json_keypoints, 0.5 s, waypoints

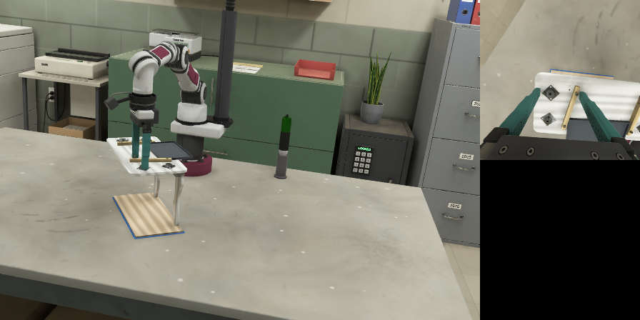R 540 12 210, 0 -1 -100, -80 -60 1, 80. Camera 1778 473 669, -94 -15 -32, -19 98 9
{"arm": {"points": [540.5, 13.0, 330.0, 580.0, 41.6, 209.5, 500.1, -18.1, 210.4]}}

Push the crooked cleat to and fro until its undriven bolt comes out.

{"arm": {"points": [541.0, 14.1, 323.4, 580.7, 42.8, 203.0, 500.8, -16.9, 203.8]}}
